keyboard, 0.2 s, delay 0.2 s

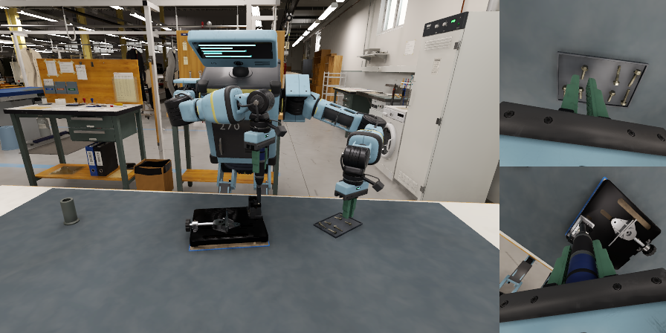R 35 296 831, 0 100 0, -56 0 -83, 31. L 348 470 841, 0 100 0, -87 0 -50, 13. Base. Camera 1271, 0 33 94, 100 -1 0

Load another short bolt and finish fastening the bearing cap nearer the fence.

R> x31 L> d1 f12 s1
